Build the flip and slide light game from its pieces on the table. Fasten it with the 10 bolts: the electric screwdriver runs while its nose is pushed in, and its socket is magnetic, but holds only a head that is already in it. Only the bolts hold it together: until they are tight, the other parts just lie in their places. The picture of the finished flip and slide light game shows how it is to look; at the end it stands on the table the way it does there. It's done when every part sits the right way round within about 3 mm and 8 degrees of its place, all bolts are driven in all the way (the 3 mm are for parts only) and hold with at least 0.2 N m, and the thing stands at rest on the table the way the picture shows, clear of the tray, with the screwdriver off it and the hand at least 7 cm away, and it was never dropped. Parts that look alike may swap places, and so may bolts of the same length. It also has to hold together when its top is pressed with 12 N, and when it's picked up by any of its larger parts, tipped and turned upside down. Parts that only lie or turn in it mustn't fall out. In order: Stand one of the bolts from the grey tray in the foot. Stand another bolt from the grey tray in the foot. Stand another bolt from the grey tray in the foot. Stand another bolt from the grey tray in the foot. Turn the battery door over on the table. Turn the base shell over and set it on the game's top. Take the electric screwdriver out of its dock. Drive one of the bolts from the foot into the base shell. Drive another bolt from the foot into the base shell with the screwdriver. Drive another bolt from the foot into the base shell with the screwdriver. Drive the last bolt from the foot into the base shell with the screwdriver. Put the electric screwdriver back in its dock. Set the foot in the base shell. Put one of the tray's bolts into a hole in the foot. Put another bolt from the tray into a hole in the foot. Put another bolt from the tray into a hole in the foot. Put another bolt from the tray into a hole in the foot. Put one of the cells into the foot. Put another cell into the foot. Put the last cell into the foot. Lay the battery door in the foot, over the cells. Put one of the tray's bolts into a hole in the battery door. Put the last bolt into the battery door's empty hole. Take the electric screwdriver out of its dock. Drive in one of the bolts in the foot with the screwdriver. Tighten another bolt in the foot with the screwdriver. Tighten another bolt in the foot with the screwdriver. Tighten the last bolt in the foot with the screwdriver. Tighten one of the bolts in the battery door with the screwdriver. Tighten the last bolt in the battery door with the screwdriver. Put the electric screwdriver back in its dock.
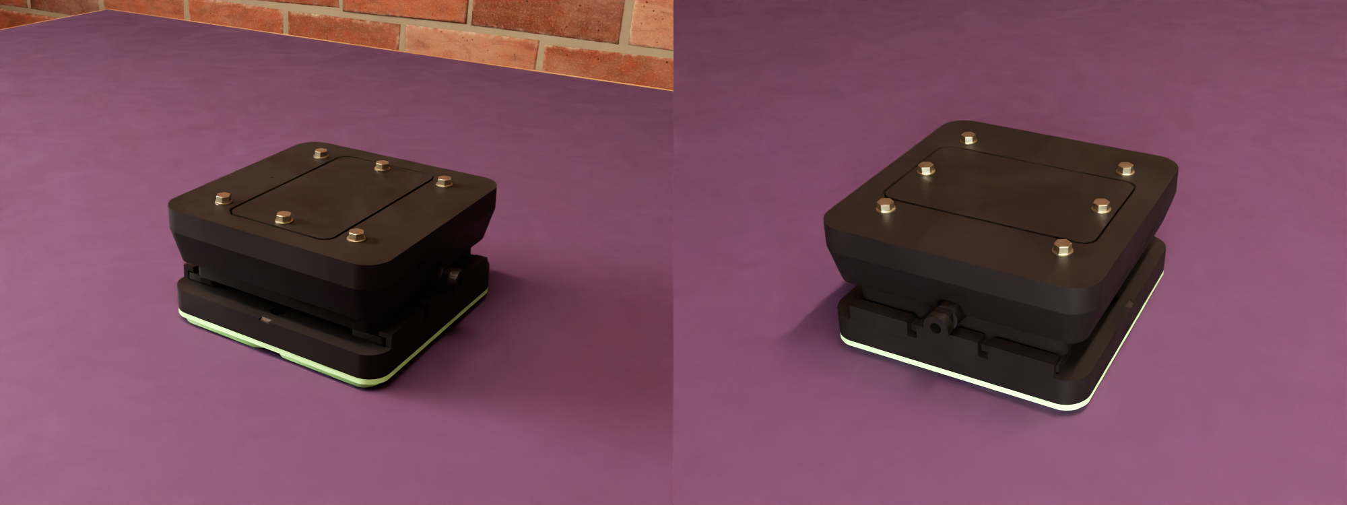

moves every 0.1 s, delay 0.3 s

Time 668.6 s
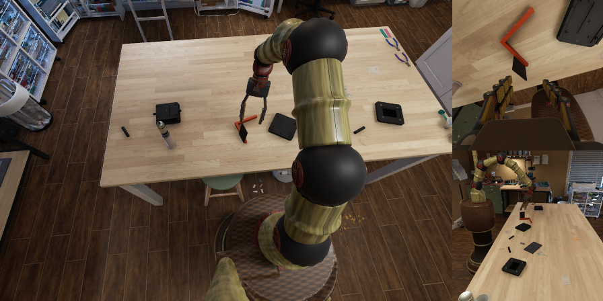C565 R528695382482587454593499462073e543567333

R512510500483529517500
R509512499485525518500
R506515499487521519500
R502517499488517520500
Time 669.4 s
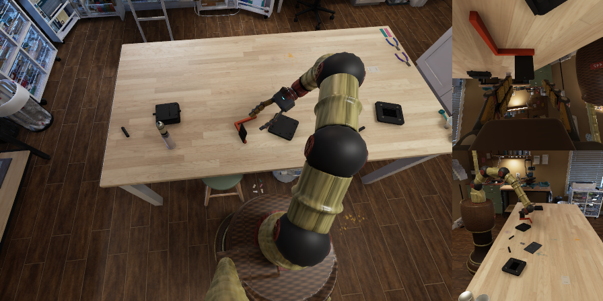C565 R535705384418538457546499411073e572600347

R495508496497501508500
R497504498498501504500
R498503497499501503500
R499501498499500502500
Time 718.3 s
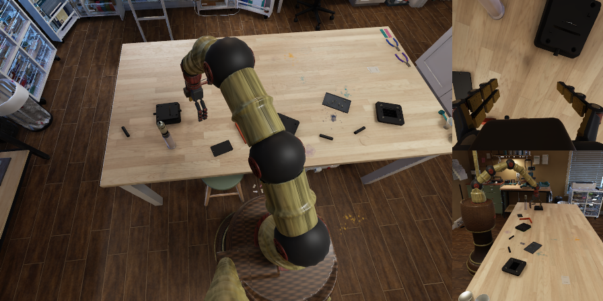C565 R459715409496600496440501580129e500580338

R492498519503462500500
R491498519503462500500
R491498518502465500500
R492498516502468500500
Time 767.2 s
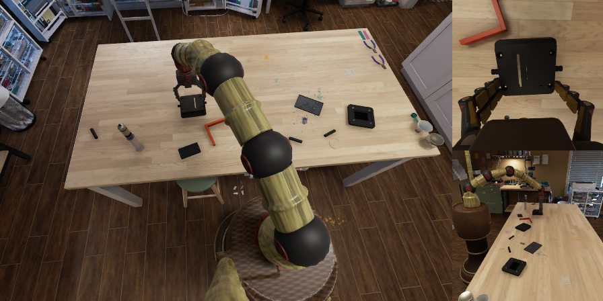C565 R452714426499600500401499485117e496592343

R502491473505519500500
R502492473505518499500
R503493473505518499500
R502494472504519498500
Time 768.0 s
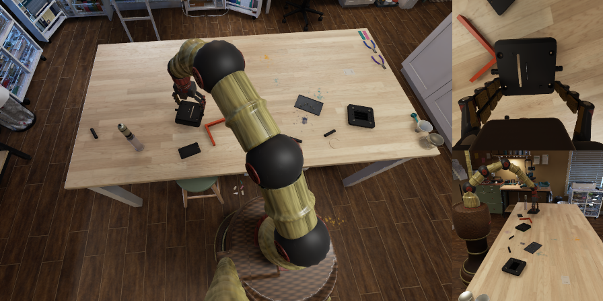C565 R453710409503599512404499529117e494573330

R495492452506527495500
R492492446506530494500
R491493444505531494500
R490497446504529494500
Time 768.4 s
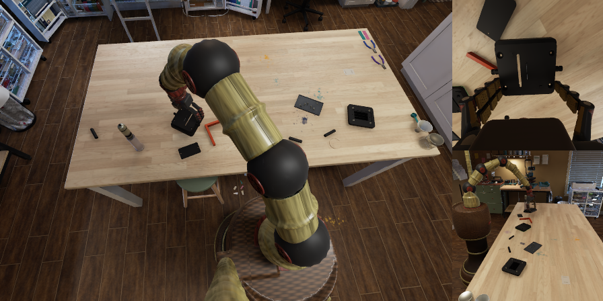C565 R451708395511598518417499556117e489567319

R489501451503526494500
R492505462501520495500
R496504478500511497500
R500502491499504499500
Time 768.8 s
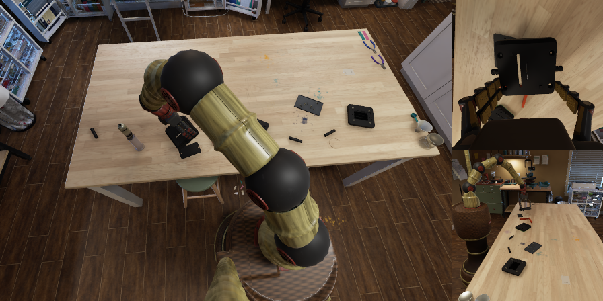C565 R448707376525595519443498582117e483565311

R501500496499502500500
R501500497
R500500497500501500500
R500500497
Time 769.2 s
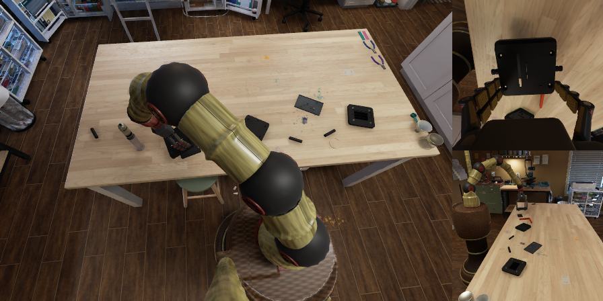C565 R446709365533593515459500591117e478568308

hold
hold
hold
hold
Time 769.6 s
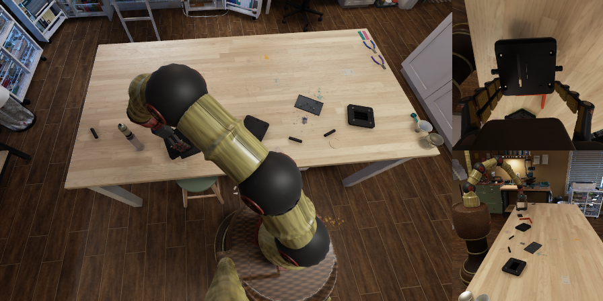C565 R445710365534593515460500592117e477568308

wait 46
R503496500501500499500
R506495501502501497500
R512492503504501492500
R519490506506500487500
R524488508508500482500
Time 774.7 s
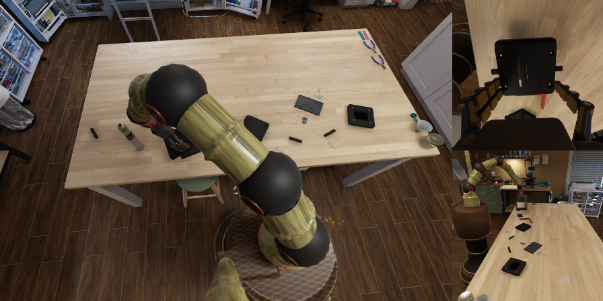C565 R446709365534593515460500592117e477568308

R526487510509500479500
R527488510510500478500
R527489510510500477500
R527492509510500477500
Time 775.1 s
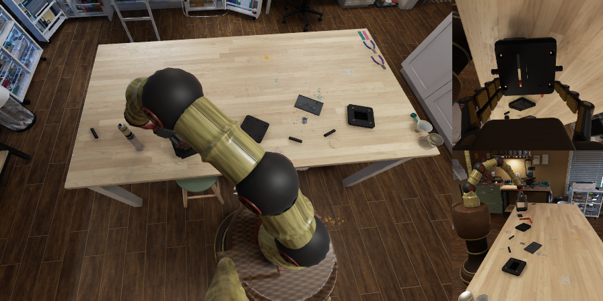C565 R453706368552583522461500592117e473572308

R527496509510500477500
R524502508510500478500
R521507507509500480500
R515509504507500485500
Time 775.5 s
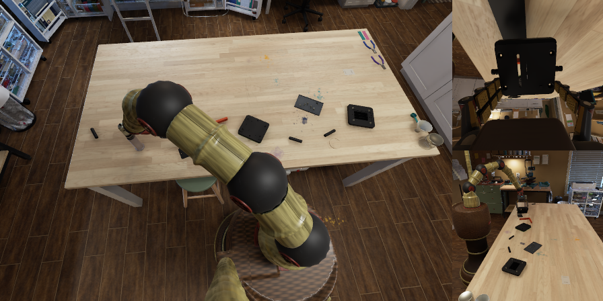C565 R464702372574559531461500592117e467583310

R510506502504499491500
R506503500502499496500
R504500500501500498500
R503501500
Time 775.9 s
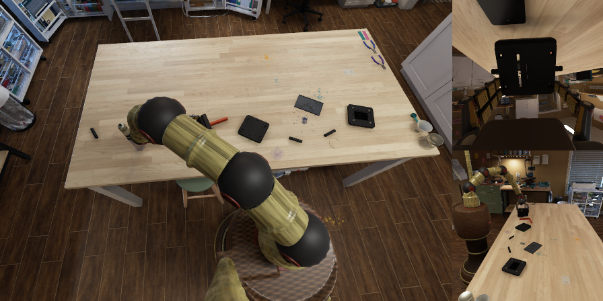C565 R471706374586536536462500592117e463597312

R502501500501500499500
hold
hold
hold
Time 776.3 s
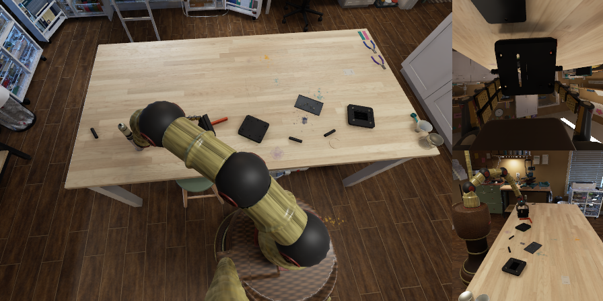C565 R472707375587533537461500592117e462599313

hold
hold
R501498499500500499500
hold
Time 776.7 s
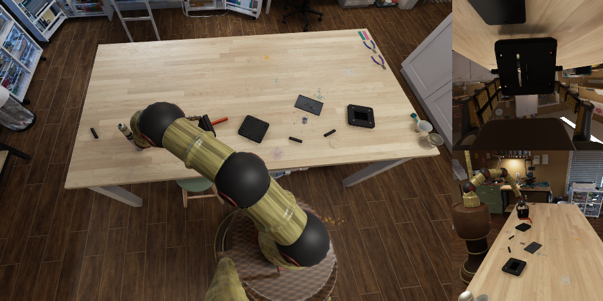C565 R472707375587532537461499592117e462600313

R501498499500500500500
hold
hold
hold
hold
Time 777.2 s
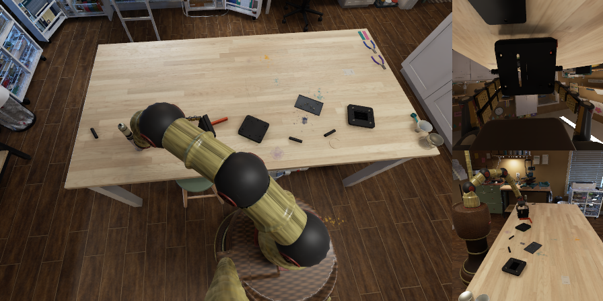C565 R472707375587531537461500592117e462600313

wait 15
R502499500
R503500500
R504501501500501500500
R503501501
R502500500
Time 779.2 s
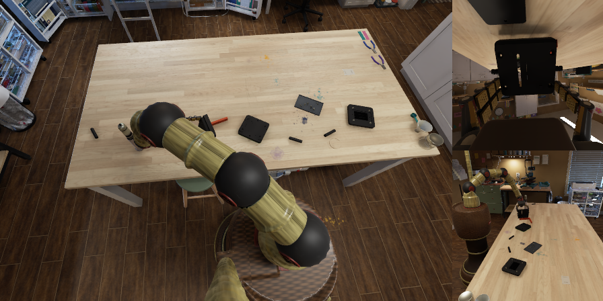C565 R473707375587531537461500592117e462600313

R502500499
hold
R501500499
R501500499
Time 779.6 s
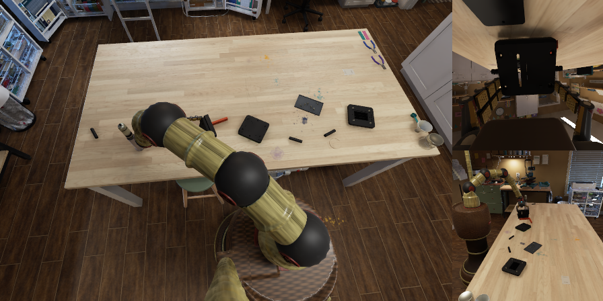C565 R473708376588531536462500592117e462601314

R501501499
R501498499
hold
hold
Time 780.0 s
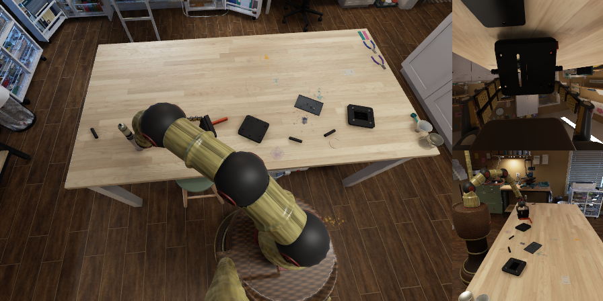C565 R473709376588531536462499592117e462602314

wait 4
R501497500
hold
hold
hold
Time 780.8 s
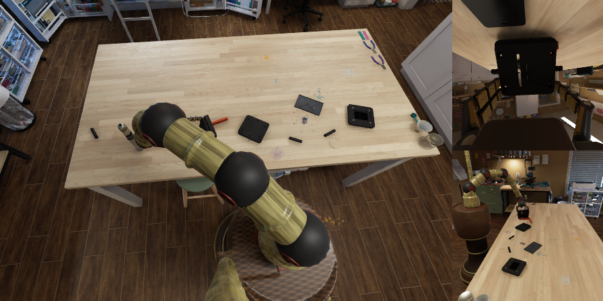C565 R473709376588531536462500592117e462601314

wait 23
R502498499
hold
R503498499
R503498500
R503498500
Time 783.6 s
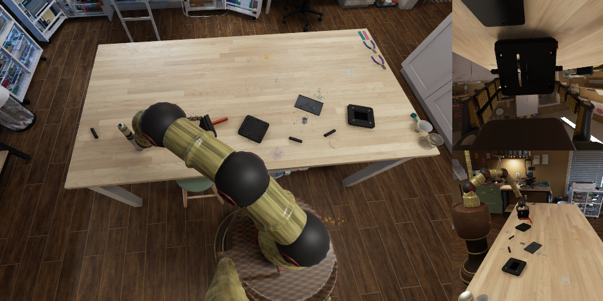C565 R473709376588531536462500592117e462601314

R503498500
hold
R503497499
hold
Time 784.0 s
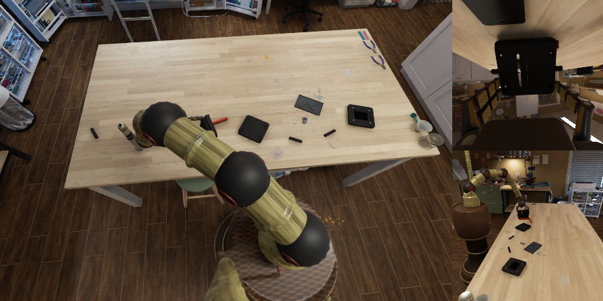C565 R474709376588531536462500592117e462601314

R501498499
hold
hold
hold
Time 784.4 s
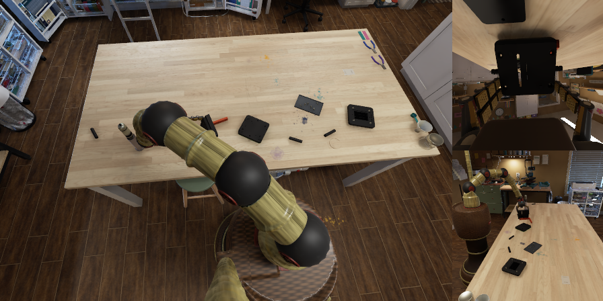C565 R475708376588532536462500592117e463600314

hold
hold
hold
hold
R501499499
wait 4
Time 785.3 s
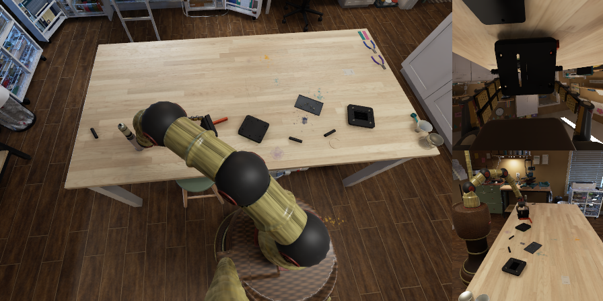C565 R474709376588531536462500592117e462601314

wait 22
R502498500
hold
hold
hold
hold
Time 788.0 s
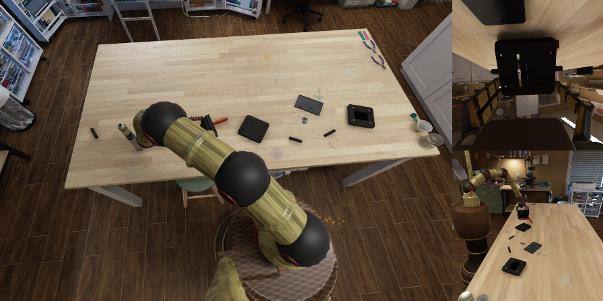C565 R474709376588532536462500592117e462601314

R502498499
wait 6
R502498499500501500514
R502498499500501500510
hold
hold
hold
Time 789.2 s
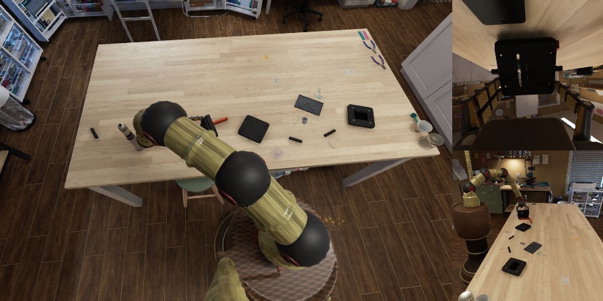C565 R475709376587532536462500592117e463600314

hold
hold
hold
hold
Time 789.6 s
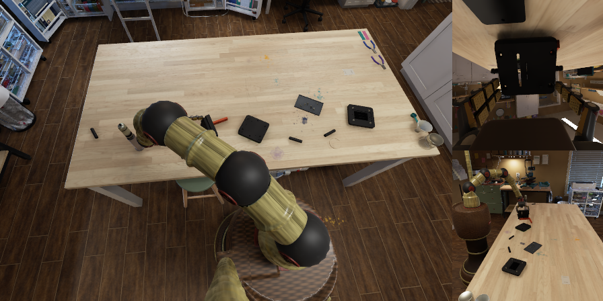C565 R475709376588532536462500593127e463601314

hold
hold
hold
hold
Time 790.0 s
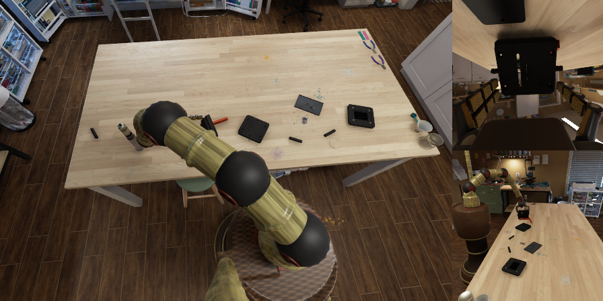C565 R475709376588532536462500593127e463601314

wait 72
R497497498
R492495496
R485490493499500503500
R480485490498500506500
R482479492496500512500
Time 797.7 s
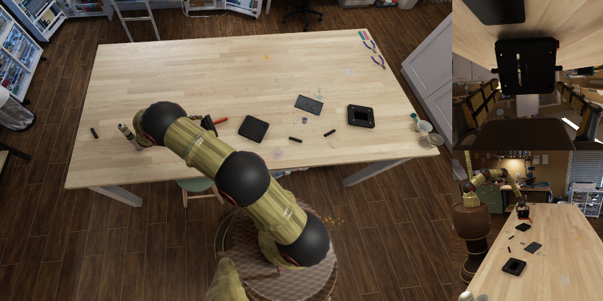C565 R474708376588532536462500593127e462601314

R490477495493501518500
R499477500492504522500
R503480502492508523460
R506482503493512522460
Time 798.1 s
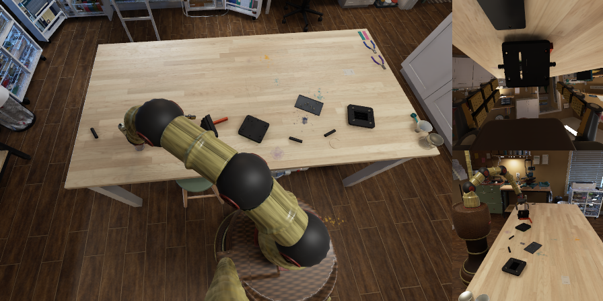C565 R467702373582547534462499593127e465588310

R507482504493515522460
R509484504495517523500
R510485504496518523460
R512486503497519523460
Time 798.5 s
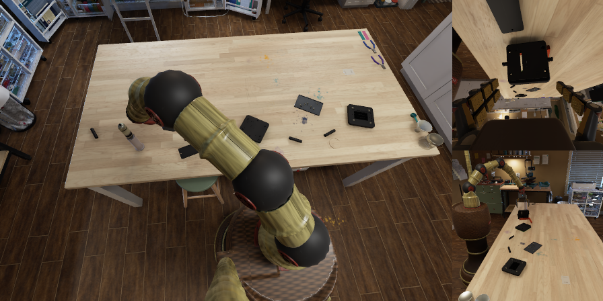C565 R468695374567573517477499597120e478571312

R513486504498520524460
R515487505498522523460
R516488506497524523460
R517491506495526522460
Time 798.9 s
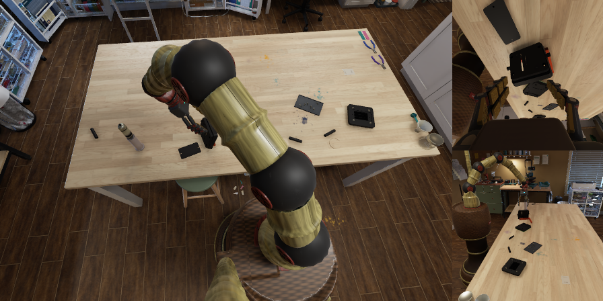C565 R472690376541591499503499600083e494558314

R519492507493527521466
R520495507489526520500
R520497507487525519500
R520500506485522518500
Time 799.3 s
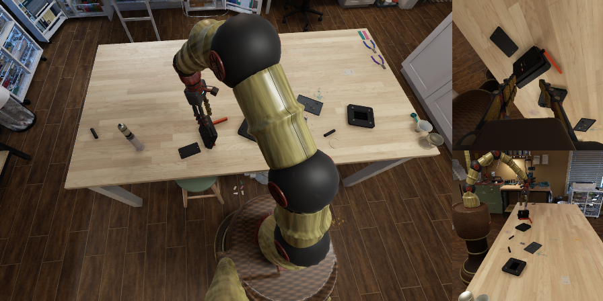C565 R477687378513598486533509594051e506553316

R519501506484520517500
R518502506484518517500
R518504506484517517500
R517506505484515517500
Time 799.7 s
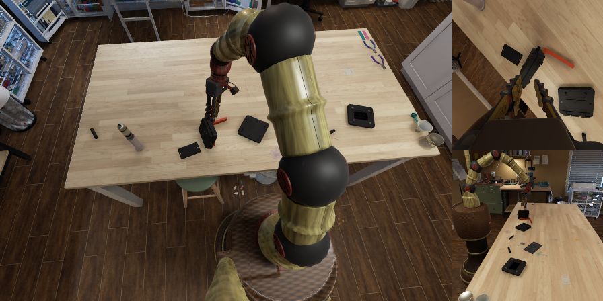C565 R485687381476592468557540572030e523555326

R515507504485514518500
R513508502486513519500
R511509501486513519500
R509510500487512519500
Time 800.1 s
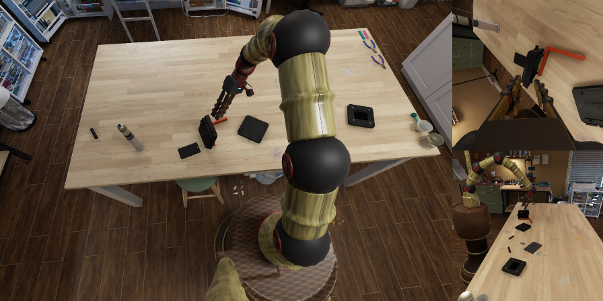C565 R491689383448574458558567547030e535565336

R508511499488511520500
R506513498489509521500
R504514498489508521500
R501516497490506521500
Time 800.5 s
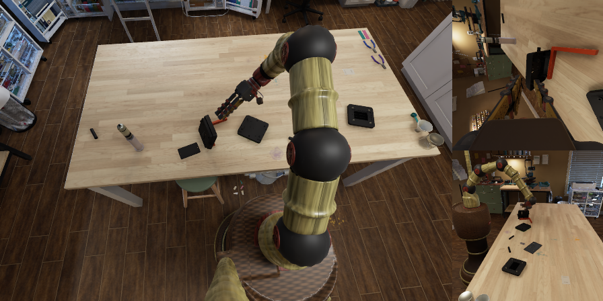C565 R494693384424549458543587524030e546579345

R499517496491505521500
R497515495492503519500
R497512496493502515500
R497508497495502510500
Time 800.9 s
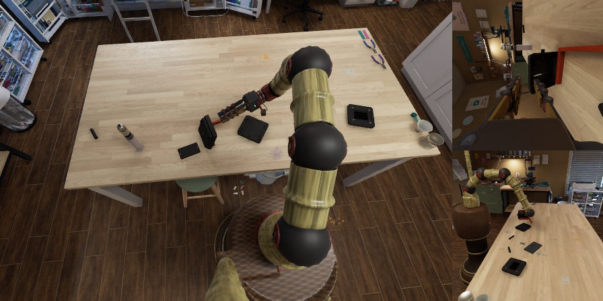C565 R495700384410518460517598508030e552600353

R498505497497501506500
R498502497499500504500
R499501498499500503500
R499501498499501503500
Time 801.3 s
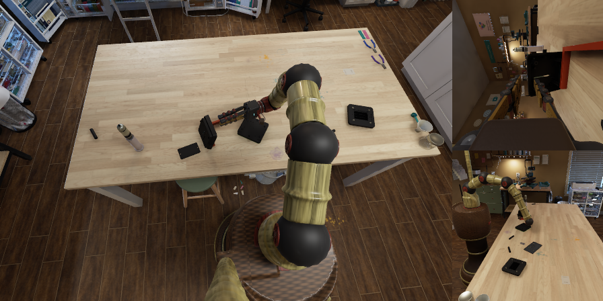C565 R494704383408501462501600500030e553613356

R500500499
R500500499500500501500
hold
hold
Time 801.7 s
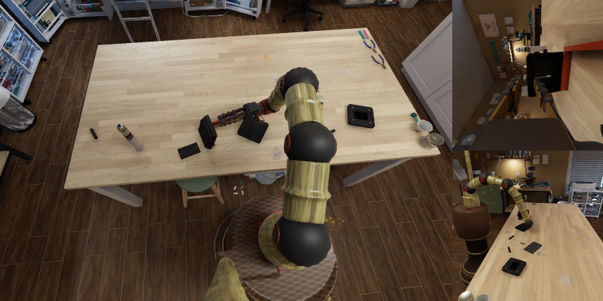C565 R493705383408497462497600499030e553616356

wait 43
R498498498
R494497497
R489497495500501500500
R484497494
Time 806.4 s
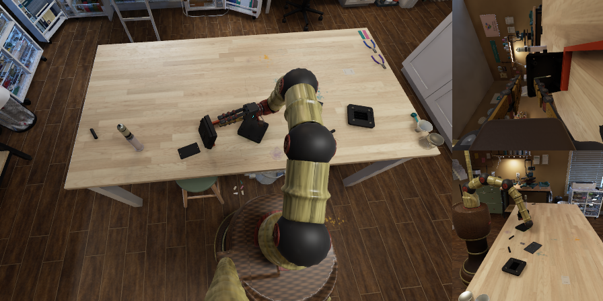C565 R493705383408497462497600499030e553617357

R483497493500501500500
R486497494
R491498495
R494498496
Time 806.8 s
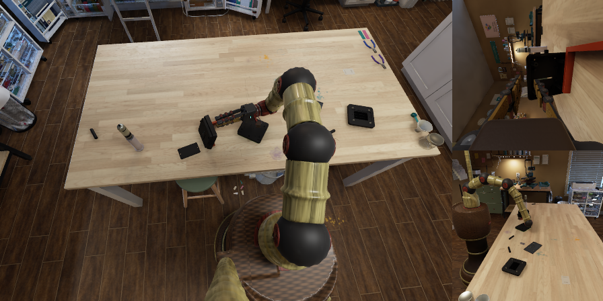C565 R488704381407496463497600499030e549615356

R496498497
R497498497
R497498497
R498497498
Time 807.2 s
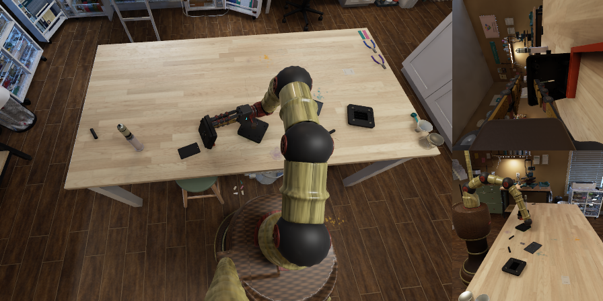C565 R485704380407497463497600499030e547614356

R499497498
hold
hold
R501498500500501500470
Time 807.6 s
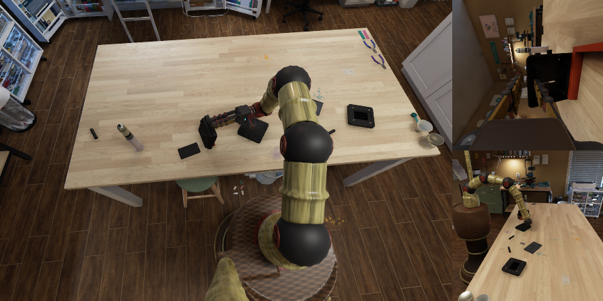C565 R483704379407497463497600499030e546613356

hold
R501498499500500500500
hold
R500499499
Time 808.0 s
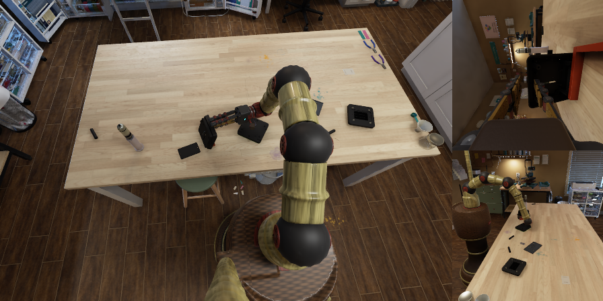C565 R483704379407496464497600499030e546613356

hold
hold
hold
hold
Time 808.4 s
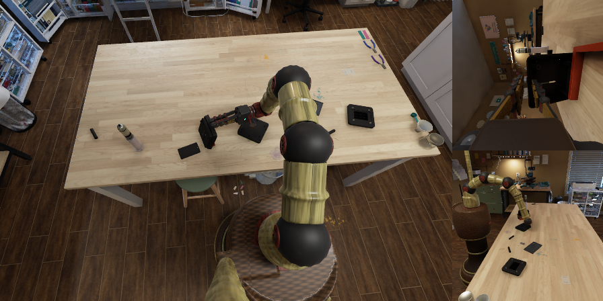C565 R483704379407497463497600499011e546613356

hold
hold
hold
hold
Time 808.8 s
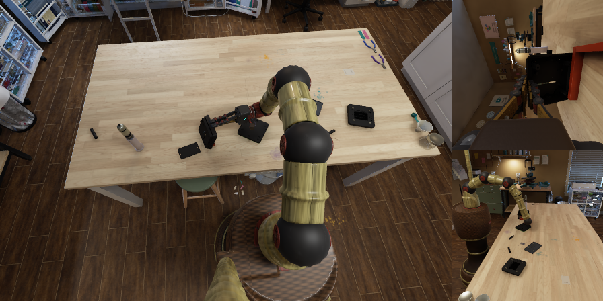C565 R483704379407497463497600499002e546613356

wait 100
R501495499
R501490499
R503481500501502498500
R507471500502506496500
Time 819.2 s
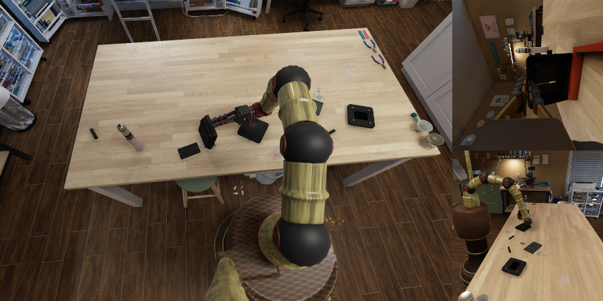C565 R483704379407496463497600499002e546613356

R513467502503512491500
R519470504504519485500e518434478
R524477506503524481500
R527483507502526479500
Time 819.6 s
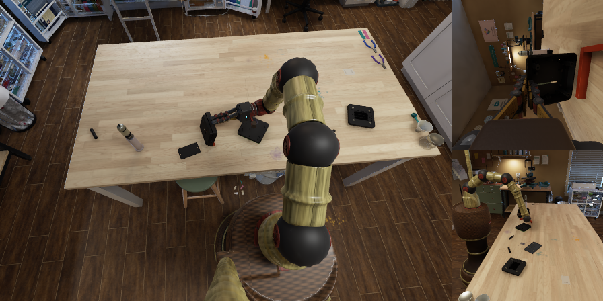C565 R484696379405501469501600501002e548605353

R528491506499527477500
R528491507497528477500
R528493506495528477500
R528496506492528478500
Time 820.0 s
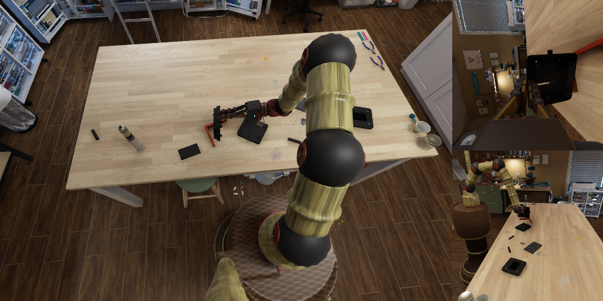C565 R493691383404528504528596499002e554578341

R528498507490529479500
R528499507488529480500
R528499506486529481500
R527498505484529482500
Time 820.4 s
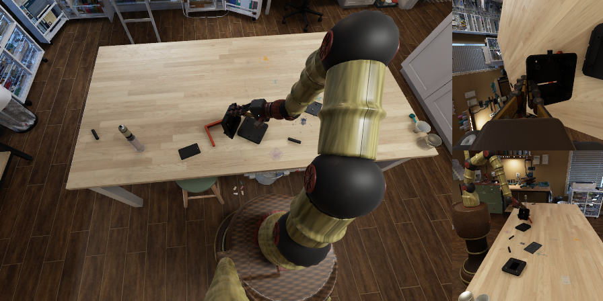C565 R506689387430561538553580471002e551552319

R524498504485526485500
R518498504489519490500
R512499503492513494500
R509499502493510496500e494497506
